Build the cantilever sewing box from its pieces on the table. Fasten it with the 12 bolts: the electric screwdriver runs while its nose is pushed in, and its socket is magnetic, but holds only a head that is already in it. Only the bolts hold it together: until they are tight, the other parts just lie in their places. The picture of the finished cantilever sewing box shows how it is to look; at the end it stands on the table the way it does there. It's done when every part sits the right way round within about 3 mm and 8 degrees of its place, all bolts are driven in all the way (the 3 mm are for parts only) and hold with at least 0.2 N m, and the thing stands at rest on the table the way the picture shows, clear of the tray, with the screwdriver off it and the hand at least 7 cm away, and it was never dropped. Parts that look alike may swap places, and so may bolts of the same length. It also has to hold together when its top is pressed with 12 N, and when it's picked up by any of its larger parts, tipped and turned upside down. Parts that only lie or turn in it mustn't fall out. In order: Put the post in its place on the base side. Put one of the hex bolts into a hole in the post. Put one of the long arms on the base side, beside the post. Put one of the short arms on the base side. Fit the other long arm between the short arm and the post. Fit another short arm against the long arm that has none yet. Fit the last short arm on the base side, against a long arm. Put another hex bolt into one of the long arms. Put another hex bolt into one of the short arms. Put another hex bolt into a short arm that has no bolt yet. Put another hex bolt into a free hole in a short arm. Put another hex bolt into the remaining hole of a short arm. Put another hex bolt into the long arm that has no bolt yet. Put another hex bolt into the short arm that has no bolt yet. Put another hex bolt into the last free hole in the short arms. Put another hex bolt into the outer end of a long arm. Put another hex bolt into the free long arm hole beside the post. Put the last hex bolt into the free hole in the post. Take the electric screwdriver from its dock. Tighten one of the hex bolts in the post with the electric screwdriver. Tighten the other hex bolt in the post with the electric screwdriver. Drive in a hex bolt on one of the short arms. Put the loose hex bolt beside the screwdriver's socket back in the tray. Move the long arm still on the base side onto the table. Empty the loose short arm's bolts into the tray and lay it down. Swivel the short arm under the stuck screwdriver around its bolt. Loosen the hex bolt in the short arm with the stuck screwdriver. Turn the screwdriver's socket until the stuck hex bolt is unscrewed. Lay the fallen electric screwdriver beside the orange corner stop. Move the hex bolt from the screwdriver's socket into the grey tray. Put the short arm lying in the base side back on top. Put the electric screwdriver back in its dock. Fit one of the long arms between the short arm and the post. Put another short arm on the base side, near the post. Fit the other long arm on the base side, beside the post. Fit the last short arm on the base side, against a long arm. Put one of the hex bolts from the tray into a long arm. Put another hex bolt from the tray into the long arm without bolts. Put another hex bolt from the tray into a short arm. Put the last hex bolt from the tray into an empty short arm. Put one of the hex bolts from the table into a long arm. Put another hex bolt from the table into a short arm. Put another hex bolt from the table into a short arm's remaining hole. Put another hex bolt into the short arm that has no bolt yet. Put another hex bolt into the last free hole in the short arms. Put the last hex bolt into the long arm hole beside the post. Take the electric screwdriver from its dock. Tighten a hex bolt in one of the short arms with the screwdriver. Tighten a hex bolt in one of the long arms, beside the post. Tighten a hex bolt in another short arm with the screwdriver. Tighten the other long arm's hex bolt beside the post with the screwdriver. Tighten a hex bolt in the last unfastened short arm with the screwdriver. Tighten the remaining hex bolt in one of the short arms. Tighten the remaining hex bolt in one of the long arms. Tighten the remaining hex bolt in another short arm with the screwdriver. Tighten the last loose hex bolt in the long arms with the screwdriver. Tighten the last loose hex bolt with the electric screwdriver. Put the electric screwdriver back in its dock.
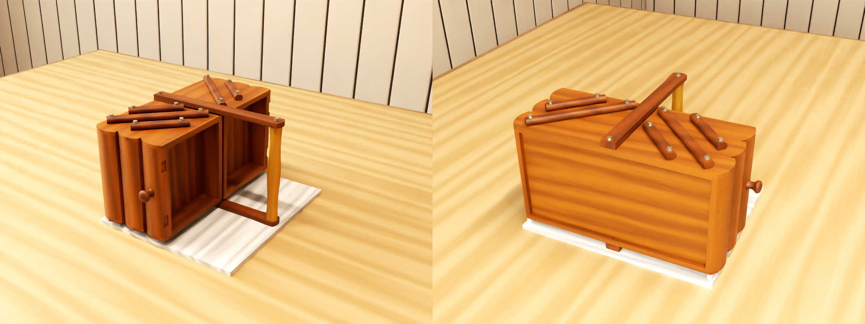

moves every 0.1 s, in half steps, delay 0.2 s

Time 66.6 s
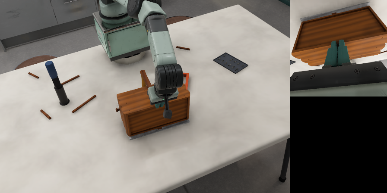C544 R497689434485591539405497470006e489617488

hold
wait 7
R499502499500500500500
hold
R497502497
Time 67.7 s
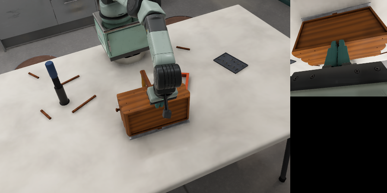C544 R497689434486591539405498470006e489617488

R497502497500500500500
hold
hold
hold
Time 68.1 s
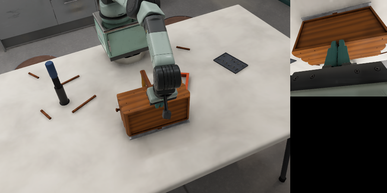C544 R497689433486591540405499470006e488618488

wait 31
R499502499497500500515
R499502499497500500507
hold
hold
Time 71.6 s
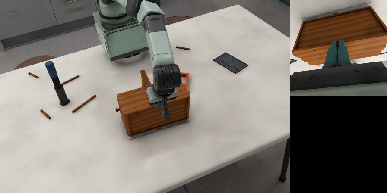C544 R497690433487591539405499470018e488617488

hold
hold
R501498499
R501484499
